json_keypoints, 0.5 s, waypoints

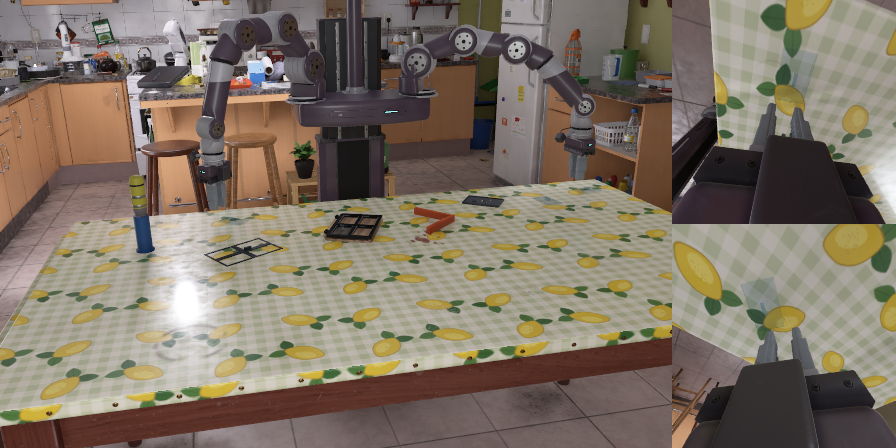R 299 -491 57, 0 0 -100, 75 -67 0, 24. L 293 654 56, 0 0 -100, 100 8 0, 24. Base. Camera 2108 -475 602, -93 17 -33, 19 98 -3
{"right": {"points": [299.2, -491.2, 177.4, 282.5, -476.9, 57.5, 315.0, -505.9, 57.4]}, "left": {"points": [293.1, 655.1, 175.9, 314.4, 656.2, 55.8, 270.6, 652.7, 56.0]}, "base": [0.0, 0.0, 0.000]}

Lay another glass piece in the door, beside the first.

{"right": {"points": [299.3, -493.8, 175.9, 282.6, -479.4, 55.9, 315.1, -508.4, 55.8]}, "left": {"points": [293.3, 652.4, 177.8, 314.6, 653.9, 57.7, 270.8, 650.4, 57.9]}, "base": [4.6, 44.5, -0.002]}
